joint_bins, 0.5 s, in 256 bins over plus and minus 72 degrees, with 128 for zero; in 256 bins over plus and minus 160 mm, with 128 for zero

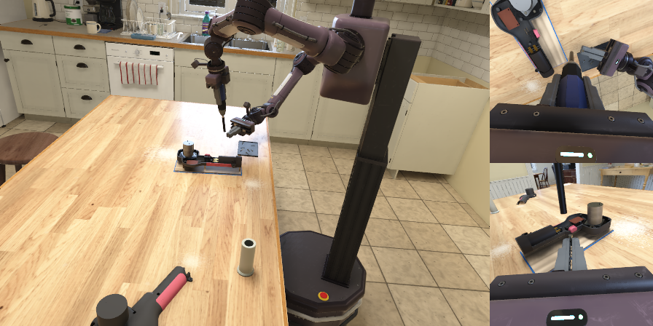R joints 54 31 -117 70 31 30 -114, 493 29 96, 25 95 -16, 97 -26 -2, 2. L joints 112 32 -119 93 -62 29 -31, 507 117 283, -11 -23 -97, -4 -97 24, 32. Torso joints 805. Base. Camera -16 1325 725, 27 -83 -48, -93 -36 9

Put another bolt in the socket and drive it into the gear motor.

125 120 131 120 128 129 128 1 126 129 127 130 132 126 119 0 128 128 128 128
